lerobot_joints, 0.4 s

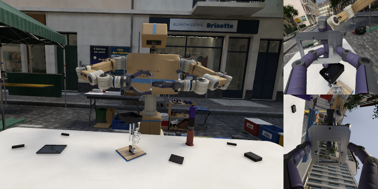R joints 68 39 -78 90 -12 40 52, 446 -24 364, 0 100 1, -26 0 97, 76, tips 0 -50 146, 0 43 146. L joints 65 36 -72 90 -20 38 138, 432 2 357, -4 -100 -1, -97 4 -26, 22, tips 0 19 146, 0 -19 147. Torso joints 535. Base. Camera 1177 -37 409, -99 -3 -14, -4 100 4
{"right_j1.pos": 67.9, "right_j2.pos": 39.4, "right_j3.pos": -77.8, "right_j4.pos": 89.8, "right_j5.pos": -11.9, "right_j6.pos": 39.6, "right_j7.pos": 52.3, "right_grip.pos": 60, "right_thumb_x.pos": 0.0, "right_thumb_y.pos": -49.6, "right_thumb_z.pos": 145.9, "right_index_x.pos": 0.0, "right_index_y.pos": 42.5, "right_index_z.pos": 146.2, "left_j1.pos": 64.9, "left_j2.pos": 36.2, "left_j3.pos": -72.2, "left_j4.pos": 90.1, "left_j5.pos": -20.0, "left_j6.pos": 37.6, "left_j7.pos": 137.9, "left_grip.pos": 17, "left_thumb_x.pos": 0.0, "left_thumb_y.pos": 19.5, "left_thumb_z.pos": 145.8, "left_index_x.pos": 0.0, "left_index_y.pos": -18.9, "left_index_z.pos": 146.7, "t1.pos": 535.3, "forward.pos": 0.0, "left.pos": 0.0, "turn_left.pos": 0.0}

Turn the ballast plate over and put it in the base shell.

{"right_j1.pos": 67.9, "right_j2.pos": 39.4, "right_j3.pos": -77.8, "right_j4.pos": 89.8, "right_j5.pos": -11.8, "right_j6.pos": 39.6, "right_j7.pos": 52.3, "right_grip.pos": 48, "right_thumb_x.pos": 0.0, "right_thumb_y.pos": -17.3, "right_thumb_z.pos": 141.8, "right_index_x.pos": 0.0, "right_index_y.pos": 0.5, "right_index_z.pos": 132.6, "left_j1.pos": 64.9, "left_j2.pos": 36.2, "left_j3.pos": -72.2, "left_j4.pos": 90.2, "left_j5.pos": -20.0, "left_j6.pos": 37.6, "left_j7.pos": 137.9, "left_grip.pos": 7, "left_thumb_x.pos": 0.0, "left_thumb_y.pos": 13.1, "left_thumb_z.pos": 145.8, "left_index_x.pos": 0.0, "left_index_y.pos": -11.0, "left_index_z.pos": 146.7, "t1.pos": 535.4, "forward.pos": 0.0, "left.pos": 0.0, "turn_left.pos": 0.0}
